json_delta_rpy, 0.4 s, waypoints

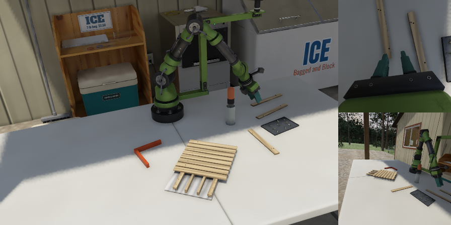R 113 441 818, -11 48 -87, 97 24 0, 35. Camera 1477 -346 1622, -85 20 -49, 27 96 -8

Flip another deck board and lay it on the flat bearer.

{"arm": {"position": {"x": -28.2, "y": -1.7, "z": -2.4}, "rotation": {"roll": 2.2, "pitch": 0.8, "yaw": 0.0}}}
